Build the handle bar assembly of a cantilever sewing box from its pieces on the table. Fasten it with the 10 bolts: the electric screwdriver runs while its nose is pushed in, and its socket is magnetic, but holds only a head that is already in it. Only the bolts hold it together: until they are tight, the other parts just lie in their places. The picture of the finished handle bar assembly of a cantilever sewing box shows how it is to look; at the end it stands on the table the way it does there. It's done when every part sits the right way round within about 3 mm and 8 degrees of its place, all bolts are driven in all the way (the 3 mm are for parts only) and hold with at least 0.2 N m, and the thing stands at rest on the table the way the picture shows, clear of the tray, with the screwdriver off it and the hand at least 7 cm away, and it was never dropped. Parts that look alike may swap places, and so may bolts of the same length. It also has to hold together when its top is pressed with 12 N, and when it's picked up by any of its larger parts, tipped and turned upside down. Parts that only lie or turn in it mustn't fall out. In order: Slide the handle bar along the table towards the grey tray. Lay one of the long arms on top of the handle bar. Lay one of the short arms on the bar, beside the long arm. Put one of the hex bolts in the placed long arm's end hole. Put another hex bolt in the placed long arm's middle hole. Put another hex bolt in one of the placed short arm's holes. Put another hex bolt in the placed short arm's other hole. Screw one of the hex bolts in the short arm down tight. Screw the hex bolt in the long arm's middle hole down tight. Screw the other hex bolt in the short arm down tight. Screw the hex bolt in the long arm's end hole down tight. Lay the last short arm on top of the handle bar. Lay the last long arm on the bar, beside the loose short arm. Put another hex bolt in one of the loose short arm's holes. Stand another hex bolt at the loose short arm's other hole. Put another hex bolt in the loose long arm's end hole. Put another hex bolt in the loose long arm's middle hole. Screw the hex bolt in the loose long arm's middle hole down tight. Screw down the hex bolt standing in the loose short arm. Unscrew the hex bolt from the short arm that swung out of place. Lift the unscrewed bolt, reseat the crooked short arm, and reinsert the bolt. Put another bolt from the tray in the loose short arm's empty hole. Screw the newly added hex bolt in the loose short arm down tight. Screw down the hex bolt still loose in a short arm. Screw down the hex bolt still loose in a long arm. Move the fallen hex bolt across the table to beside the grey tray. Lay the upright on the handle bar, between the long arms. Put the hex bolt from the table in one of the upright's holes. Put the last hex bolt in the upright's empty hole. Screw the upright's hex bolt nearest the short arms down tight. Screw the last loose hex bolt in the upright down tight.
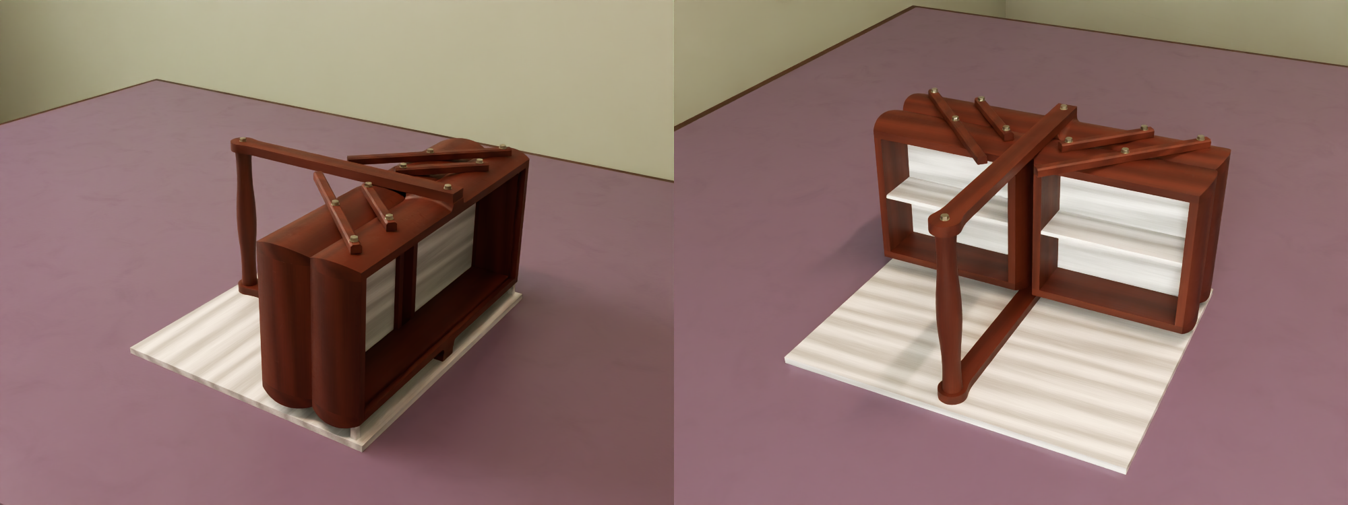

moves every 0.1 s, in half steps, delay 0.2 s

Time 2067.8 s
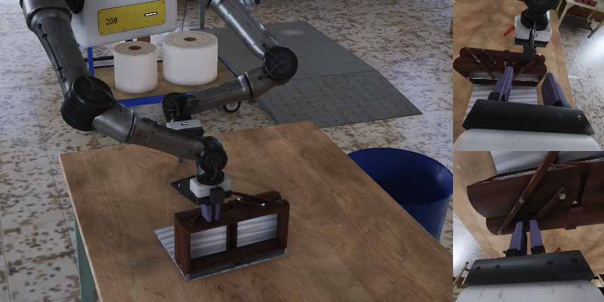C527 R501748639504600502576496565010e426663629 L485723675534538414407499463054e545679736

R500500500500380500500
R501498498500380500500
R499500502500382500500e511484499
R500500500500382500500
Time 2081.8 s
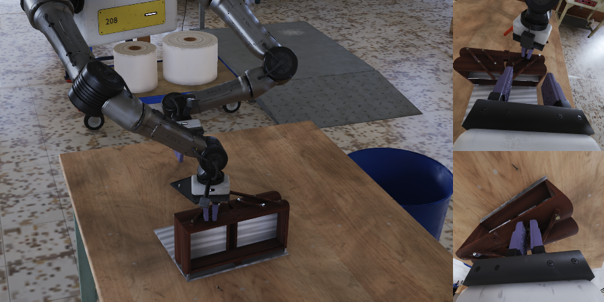C527 R497748639496600500405496469010e432654628 L485723675534538414407499463054e545679736

R501502498500380500490
R500504500500380500500e508494499
R499502502500388500500
R500500500500430500500
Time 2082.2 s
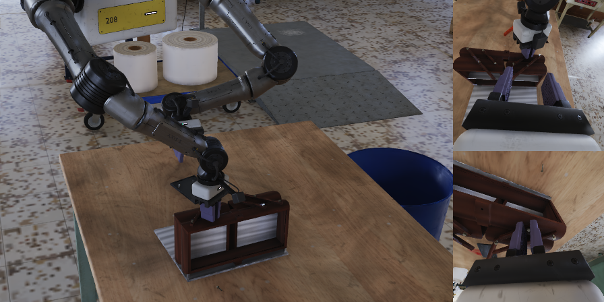C527 R497749637499600497475496403010e434652628 L485723676534538414407499463054e545679736

R499500502500476500500
hold
hold
hold
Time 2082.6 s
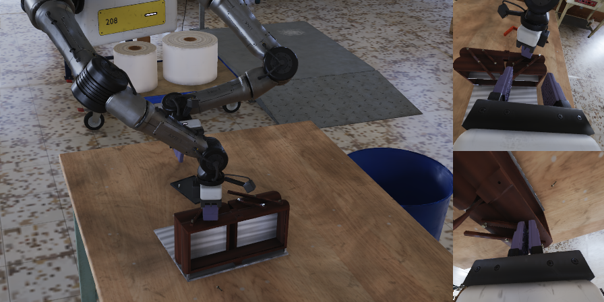C527 R498749637500600496506496400006e434651628 L485723675534538414407499463054e546679736

hold
hold
hold
hold
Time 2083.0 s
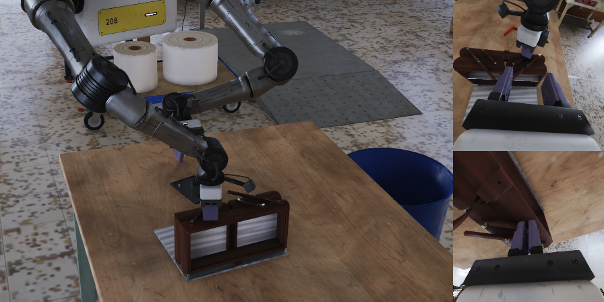C527 R498749637500600496506496400006e434651628 L485723675534538414407499463054e546679736

hold
hold
R499500502500526500500
R499500502500574500500e499502502
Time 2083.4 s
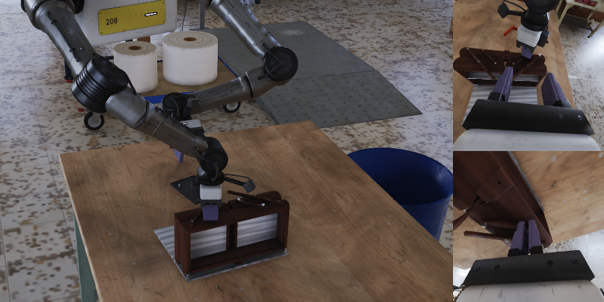C527 R498749637500600496506496400006e434652628 L485723675534538414407499463054e546679736

R499502502502608501500
R499502502502618501500
R499502502500620500500e496508499
R500502503500620500500
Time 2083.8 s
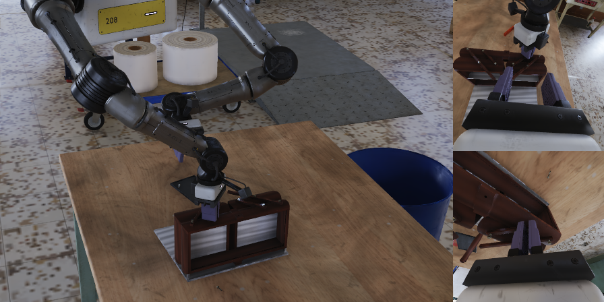C527 R497749637498600497450496413006e433653628 L485723675534538414407499463054e545678736

R500502503502620501500e497508500
R500502503501620498500
R500502503501622498500
R502500504501620498500e493510502
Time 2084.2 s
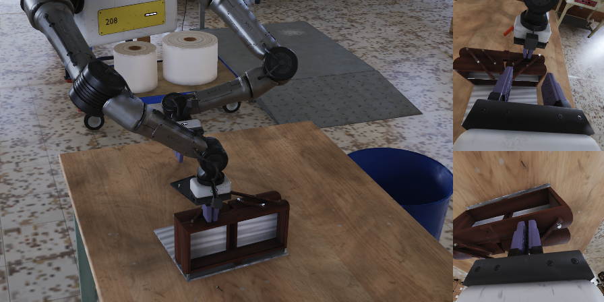C527 R497749639496600500401496485006e432655628 L485723675534538414407499463054e546679736

R502500504502620501500
R503500503502620501500
R503500503501620498500e493512502
R503500503500620497500
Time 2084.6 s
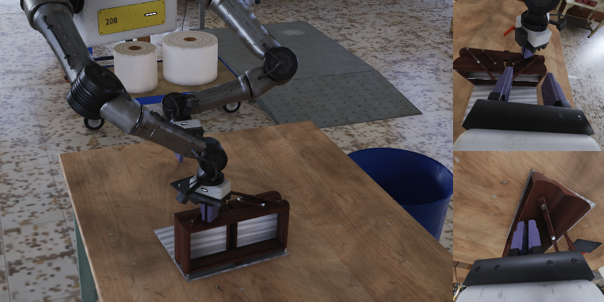C527 R498749640497600503427496568006e430657628 L485723675534538414407499463054e545679736

R503500503501620498500
R504500501501620498500e493514502
R504500501501620498500
R504500501498620499500
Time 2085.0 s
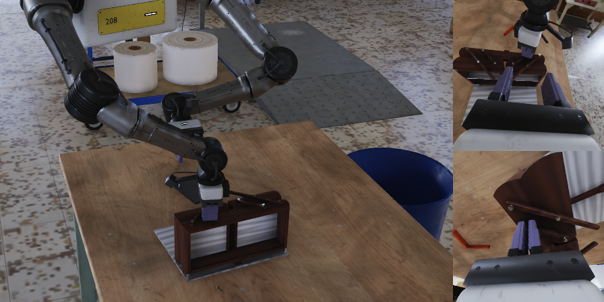C527 R499749640501600504518496598006e429660629 L485723675534538414407499463054e545679736

R503500500498622499500e490514505
R503500500500620497500
R503500500501620498500
R503500500500620500500e492518506
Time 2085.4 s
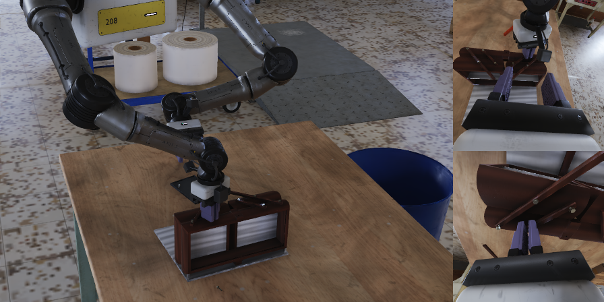C527 R500749638504600501588496547006e426663629 L485723676534538414407499463054e545679736

R501502498500618500500
R501502498498618499500e491518508
R501502498498620499500
R500502500500620500500e489520509
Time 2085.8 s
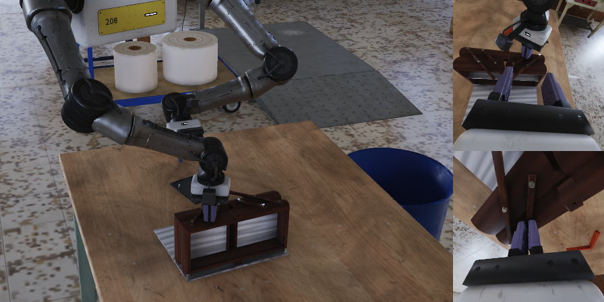C527 R500749637504600499596496471006e424668631 L485723676534538414407499463054e545679736

R500500500500566500514
R500500500500470500504
R500498500500404500500
R500496500500382500500e508476488
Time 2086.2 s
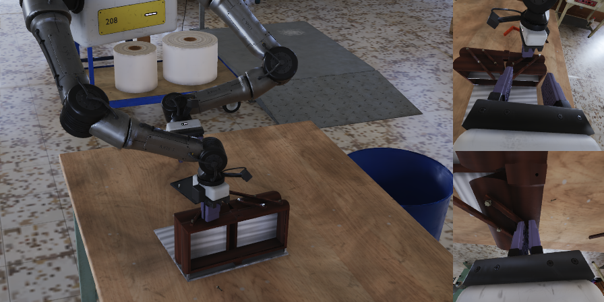C527 R499749636502600497570496428006e424669632 L485723676534538414407499463054e545679736

R500496500500380500500
R500498497500382500500e509476489
R500500500500382500500
R500500500500380500500
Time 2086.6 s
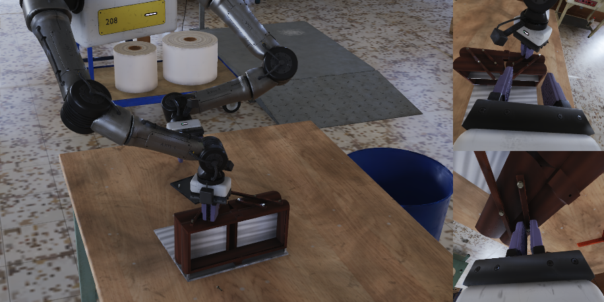C527 R500748637504600499600496498010e426665630 L485723675534538414407499463054e545679736

R500500500500380500500e510480495
R500498500500380500500
R501498498502382501500
R500500500502380501500e511484496
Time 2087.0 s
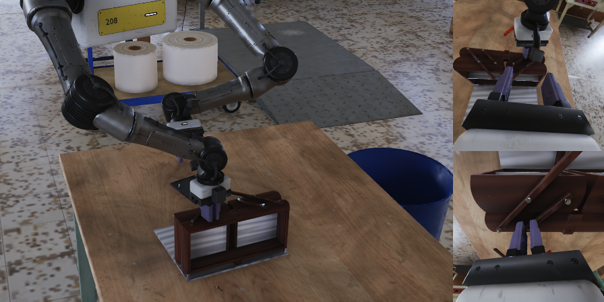C527 R500748639504600502564496577010e427661629 L485723676534538414407499463054e545679736

R502502501500380500500
R500500500500382500500
R500500500500382500500e510484498
R500500500500380500500
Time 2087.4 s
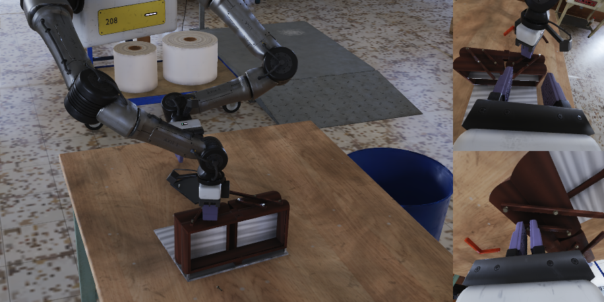C527 R499748640499600504469496595010e429658628 L485723676534538414407499463054e545679736

R500500500500380500500
R500500500500380500500e508488499
R500500500500382500500
R500498500500382500500
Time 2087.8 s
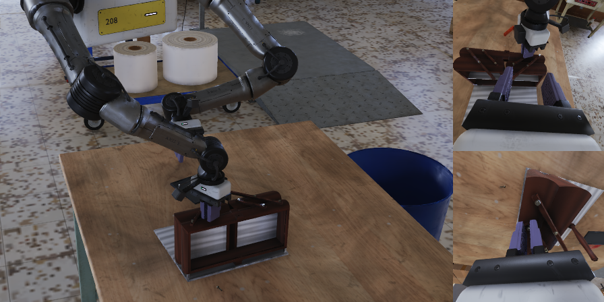C527 R497749640497600502406496535010e431655628 L485723676534538414407499463054e545679736

R500500500500380500500e508488499
R500500500500380500500
R500500500500380500500
R498502499500380500500e506492500
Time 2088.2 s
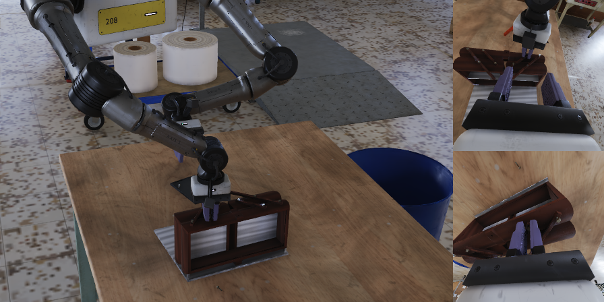C527 R497748638496600499414496449010e433653628 L485723676534538414407499463054e545679736

R498504499500380500490
R501502498500382500500
R502500501500408500500e507492501
R500500500500454500500
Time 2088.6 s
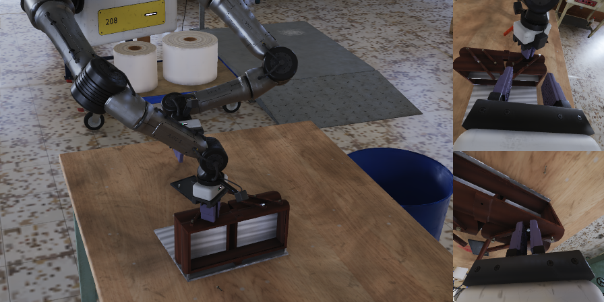C527 R497749637499600496486496401010e434652628 L485723675534538414407499463054e545679736

hold
hold
hold
hold
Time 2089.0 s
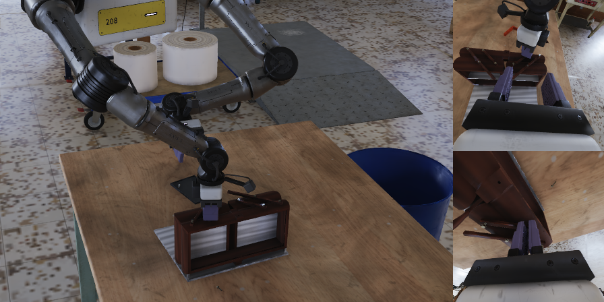C527 R498749636500600496507496400006e435651628 L485723676534538414407499463054e546679736

hold
hold
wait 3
R500500500500506500500
R500500500500544500500
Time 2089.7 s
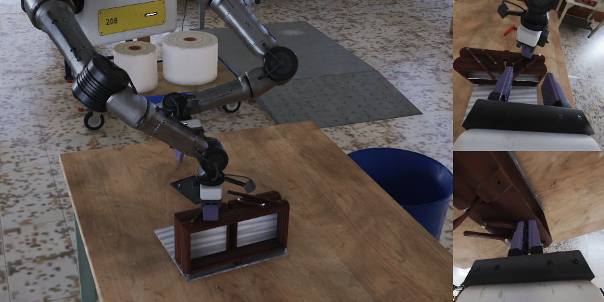C527 R498749636500600496506496400006e435651628 L485723676534538414407499463054e546679736

R500500500500590500500
R499500502500614500500e494506500
R499500502500620500500
R499500502500620500500e496506499
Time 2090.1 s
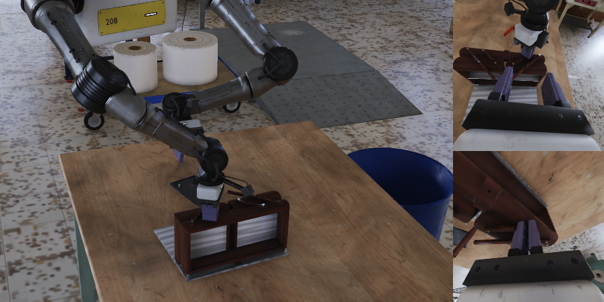C527 R497749637498600497452496412006e434653628 L485723675534538414407499463054e545679736

R499502502500620500500
R500502503500618500500e494508500
R500502503500618500500
R500502503501620498500e495510503
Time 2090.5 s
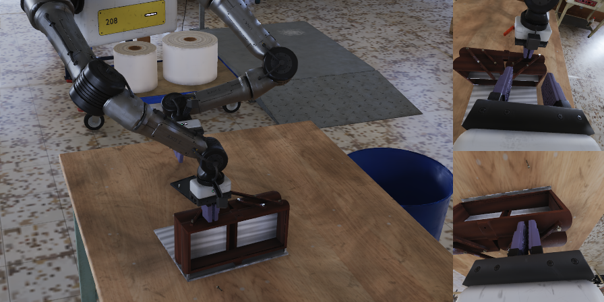C527 R497749639496600500402496483006e432654628 L485723675534538414407499463054e546679736

R500502503501620498500
R500502503500620500500
R503502503502620501500e496512502
R503502503501620498500
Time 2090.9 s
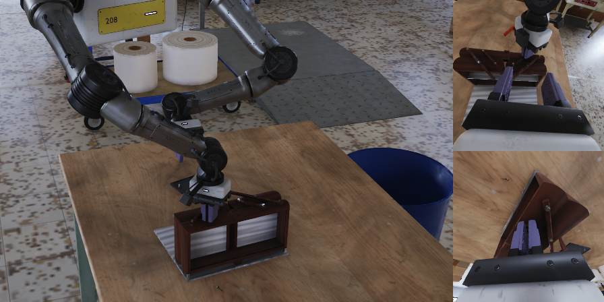C527 R498749640498600503425496566006e430657628 L485723675534538414407499463054e545678736

R503502503500618500500
R503502503500618500500e493514505
R503502503501620498500
R502502501501620498500e492514503
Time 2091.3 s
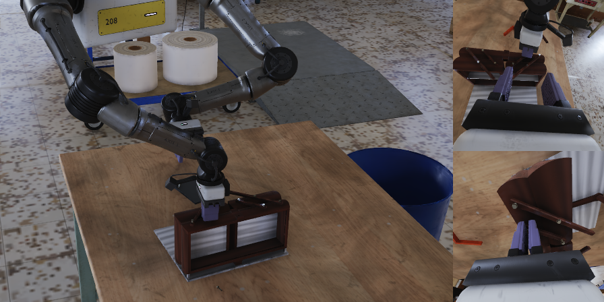C527 R499749640500600504494496600006e429659628 L485723675534538414407499463054e545679736

R502502501501620498500
R502502501500620500500
R502502501500618500500e492518506
R502502501498618499500
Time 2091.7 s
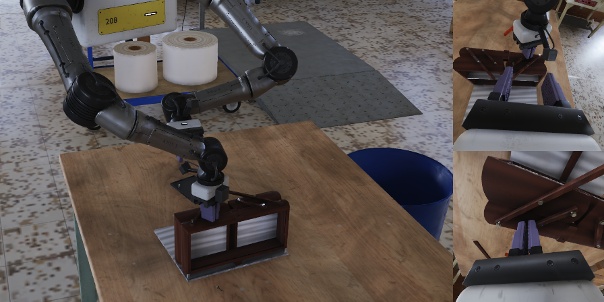C527 R500749638503600502581496558005e427663629 L485723675534538414407499463054e545679736

R502502501498620499500e490518505
R502502501501620498500
R500502500501620498500e491520508
R500502500500620500500
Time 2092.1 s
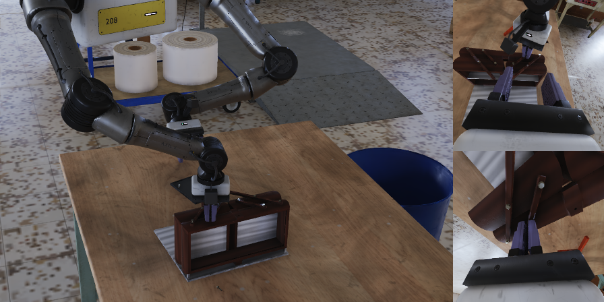C527 R500749637504600498596496473005e425667630 L485723675534538414407499463054e545679736

R500502500500610500514
R499502502500530500505e499504502
R499500502500438500500
R498500499500390500500
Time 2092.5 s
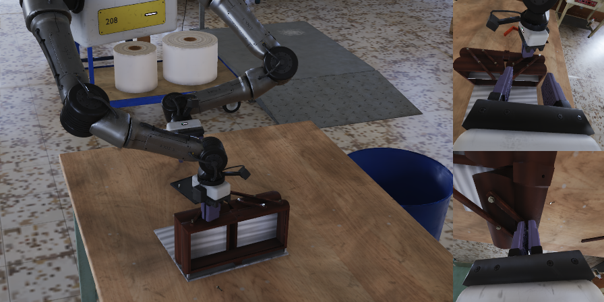C527 R499749637502600497562496422009e423670632 L485723675534538414407499463054e545679736

R498498499500380500500e509476489
R498496499500380500500
R500498500500380500500
R502500501500380500500e511480494
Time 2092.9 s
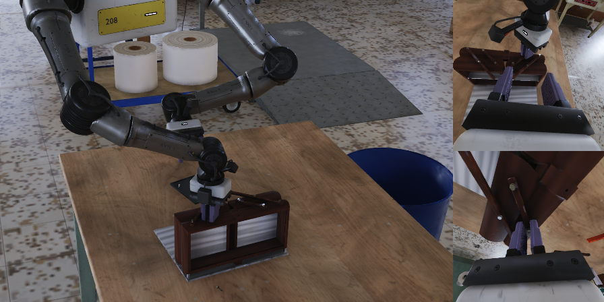C527 R500748637504600499599495485010e425665630 L485723676534538414407499463054e545679736

R502500501500382500500
R501498498500382500500
R499500502500380500500e511482496
R499500502500380500500
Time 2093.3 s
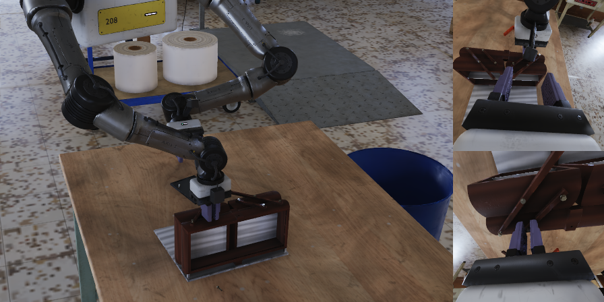C527 R501748639504600502574495567010e427662629 L485723675534538414407499463054e545679736

R501498498500380500500
R500500500500382500500e511484496
R500500500500382500500
R500500500499380502500
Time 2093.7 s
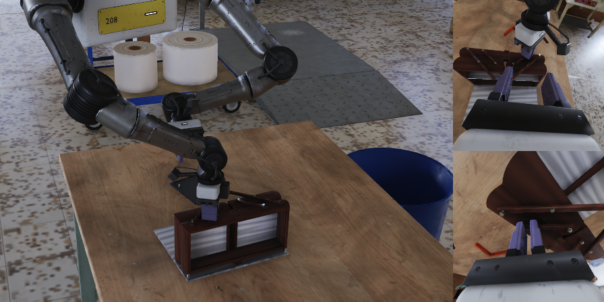C527 R499748640501600505493496600010e429658628 L485723676534538414407499463054e545679736

R498500499499380502500e510486498
R500500500500382500500
R501500498500380500500
R500500500500380500500e508488499
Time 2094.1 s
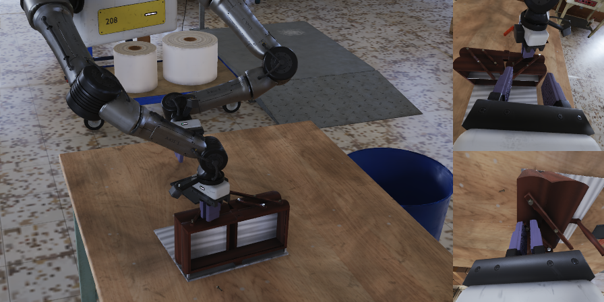C527 R497748640497600502412496548010e431655628 L485723676534538414407499463054e545679736

R500500500500380500500
R502498501500382500500
R500500500500382500500e507490501
R500502500500380500500
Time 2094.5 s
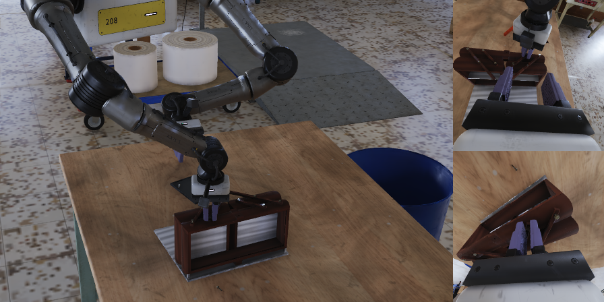C527 R497748639496600499408496461010e433653628 L485723675534538414407499463054e545679736

R501504498500380500490
R500504500500382500500e507492501
R500500500500386500500
R497500500500424500500
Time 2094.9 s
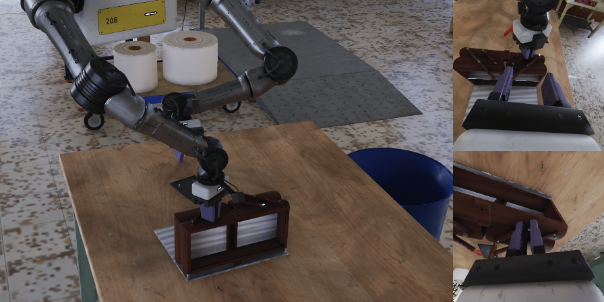C527 R497749637499600496473496404010e434652628 L485723676534538414407499463054e545679736

R500500503
hold
hold
hold
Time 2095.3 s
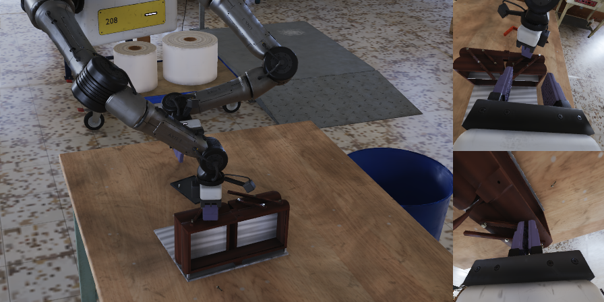C527 R498749636500600496506496400005e434651628 L485723675534538414407499463054e545679736

hold
hold
hold
hold
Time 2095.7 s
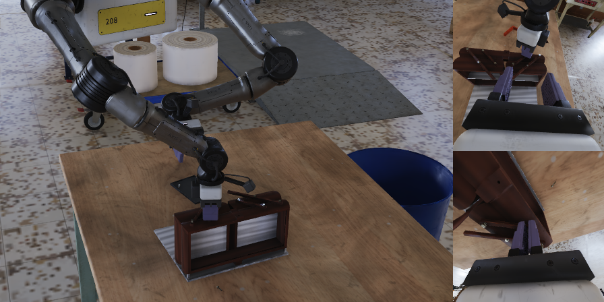C527 R498749636500600496506496400005e434651628 L485723675534538414407499463054e545679736

hold
hold
R500502503500508500500
R500502503500550500500
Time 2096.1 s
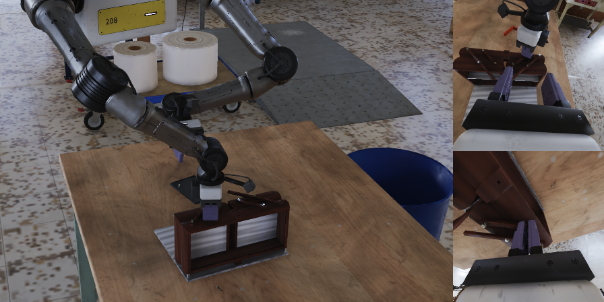C527 R498749636500600496506496400005e434651628 L485723675534538414407499463054e545679736

R500502503502594501500e499504502
R499502502502616501500
R499502502500620500500
R499502502500620500500e494508500
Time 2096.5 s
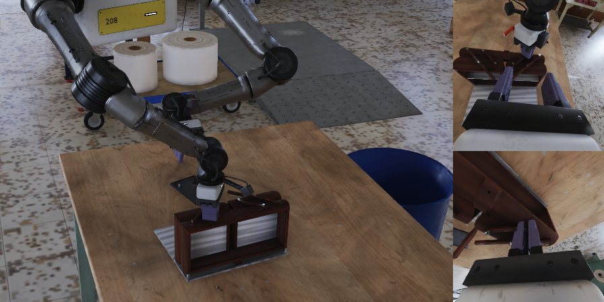C527 R497749637498600497451496413005e434652628 L485723675534538414407499463054e545679736

R500502503500622500500
R500502503500622500500e496508502
R500502503500620500500
R500502500500620500500
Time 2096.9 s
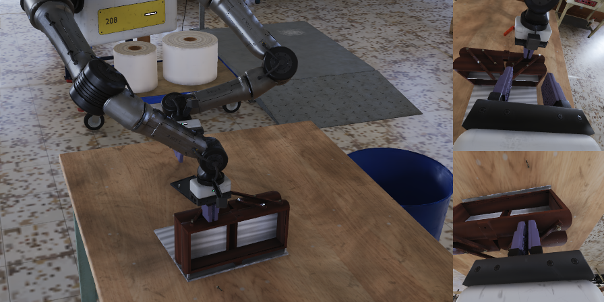C527 R497749639496600500401496485005e433654628 L485723675534538414407499463054e545678736

R500502500500620500500e493510499
R500502500500620500500
R498502499500620500500
R497502500500620500500e492510501
